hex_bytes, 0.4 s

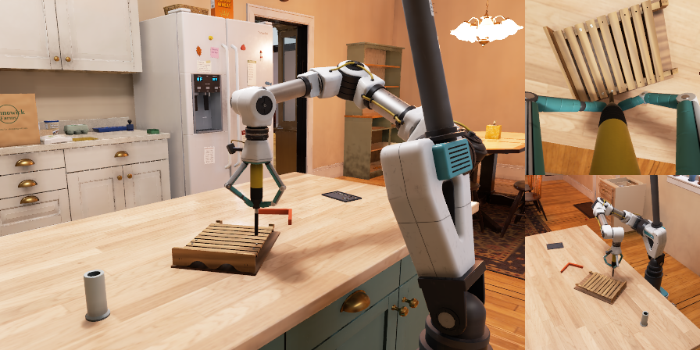R -19 319 1049, -2 100 5, 87 -1 49, 20, tips 0 -16 166, 15 8 166, -14 7 165. Base. Camera 446, 0 20 98, 100 1 0

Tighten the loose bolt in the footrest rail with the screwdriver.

7F6801805800800800F85800800800800800800800800800800800800
